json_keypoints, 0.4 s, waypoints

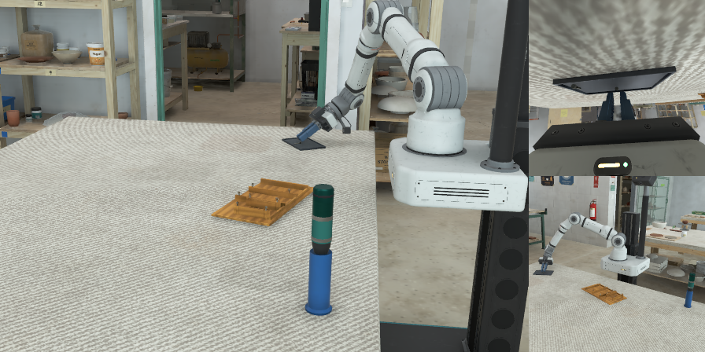R 440 -485 788, 73 37 -58, -45 89 0, 11. Base. Camera 301 1738 1335, 11 -95 -30, -99 -12 1
{"arm": {"points": [352.4, -529.5, 857.1, 446.9, -499.1, 787.9, 432.9, -471.5, 787.8]}, "base": [0.0, 0.0, 0.000]}

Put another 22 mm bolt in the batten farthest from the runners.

{"arm": {"points": [355.1, -525.1, 849.3, 449.9, -495.7, 780.1, 436.2, -467.9, 780.0]}, "base": [-0.1, 0.0, 0.000]}
